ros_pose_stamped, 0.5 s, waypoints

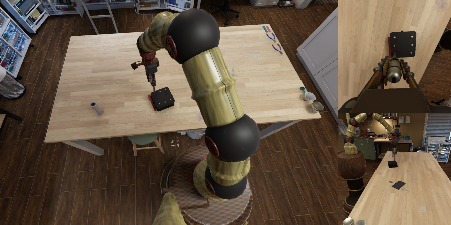R 605 237 218, 1 0 -100, -95 -31 -1, 32. Base. Camera 36 188 980, 42 -4 -91, -9 -100 0
pose: {position: {x: 0.6047, y: 0.2366, z: 0.2177}, orientation: {x: -0.809, y: 0.587, z: -0.003, w: 0.002}}
gripper: {position: 0.0317}
base: {forward: 0.0000, left: 0.0000, turn_left: 0.000}

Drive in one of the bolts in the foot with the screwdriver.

pose: {position: {x: 0.6011, y: 0.2359, z: 0.2069}, orientation: {x: -0.809, y: 0.587, z: 0.002, w: -0.003}}
gripper: {position: 0.0000}
